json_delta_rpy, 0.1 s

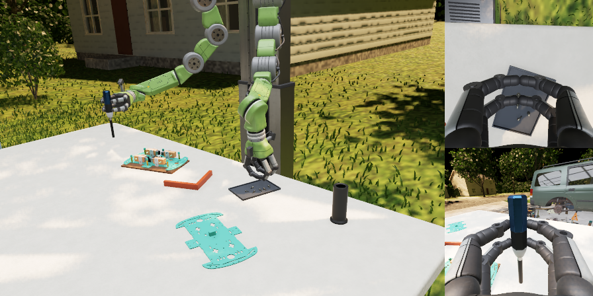R 593 -244 225, 85 53 -1, 53 -85 -1, 21, tips 19 -19 144, 18 18 145, -18 19 145, -18 -18 144. L 388 433 27, -16 -1 -99, -4 100 0, 0, tips 18 7 130, 18 -6 129, -18 -7 129, -18 7 129. Base. Camera 1251 1223 550, -62 -71 -33, -74 67 -5

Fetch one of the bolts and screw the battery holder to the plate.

{"right": {"grip": 0.05}, "left": {"position": {"x": -0.6, "y": -0.5, "z": 1.7}}}
